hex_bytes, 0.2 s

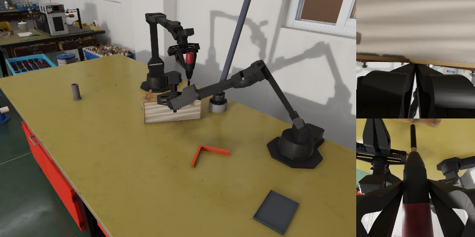R 56 380 1121, 30 67 -68, 92 0 40, 35. L -22 529 1117, -8 31 95, -100 1 -9, 0. Camera 664, 0 50 86, 100 -1 0

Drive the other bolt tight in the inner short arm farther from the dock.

8008008007FF7F97FE9D7800800800800800800FFF
